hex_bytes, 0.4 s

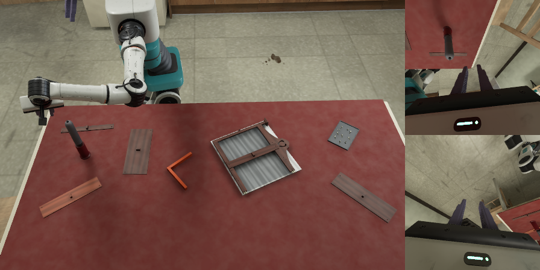R -724 995 1570, -30 91 -29, 69 0 -72, 40. L -614 935 834, -37 85 38, -89 -20 -41, 28. Base. Camera 1235, -1 79 61, 100 2 0

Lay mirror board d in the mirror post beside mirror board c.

800800800800800800B08C338F66058B8B256E4CE3800800800
